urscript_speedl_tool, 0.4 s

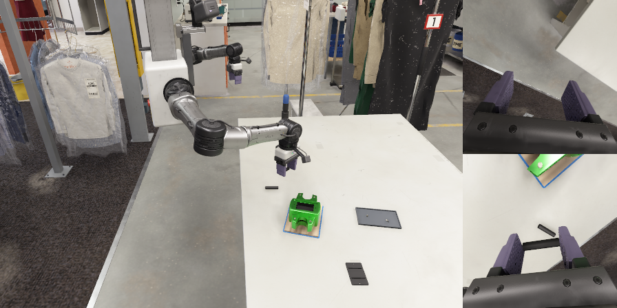R 196 752 1161, 0 100 1, -72 0 -70, 54. L 4 656 1994, 1 100 0, 38 -1 -92, 74. Base. Camera 878, -1 50 86, 100 3 0

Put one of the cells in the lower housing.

speedl(in_tool([0.181, 0.088, 0.002, -0.01, 0.00, 1.23]), a=5) # right
rq_move(124) # right
speedl(in_tool([0.000, 0.000, 0.000, 0.00, 0.00, 0.00]), a=5) # left
rq_move(55) # left
set_base([0.000, 0.000, 0.000])
